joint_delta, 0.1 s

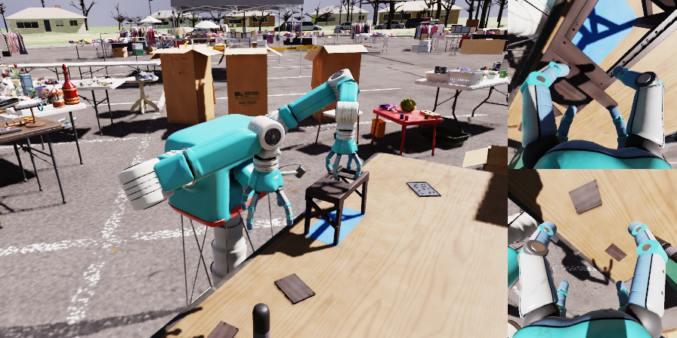R joints 92 79 -57 116 -66 104 -28, 384 -288 278, -1 0 -100, 0 -100 0, 124, tips 0 -69 123, 69 0 123, 0 69 123, -69 0 123. L joints 121 60 -96 112 -61 78 155, 406 163 237, 1 0 -100, 8 100 0, 79, tips 0 46 123, 50 0 123, 0 -47 123, -50 0 123. Torso joints 349. Base. Camera 825 -938 722, -55 75 -38, 81 58 -2

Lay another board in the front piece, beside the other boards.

R500500500500499500500499t500500500i500500500m500500500r500500500 L501551493549498501521499t500500500i471500495m500500500r529500494 B500500500
